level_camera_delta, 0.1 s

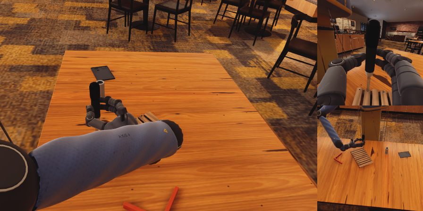R -159 530 695, -71 0 70, 70 0 71, 23, tips 0 -22 176, 15 24 178, -15 24 178. Base. Camera 708, 6 58 81, 100 -10 0

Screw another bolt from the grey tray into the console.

R495500496500500500485t500522490i500482494m500482493 B500500500
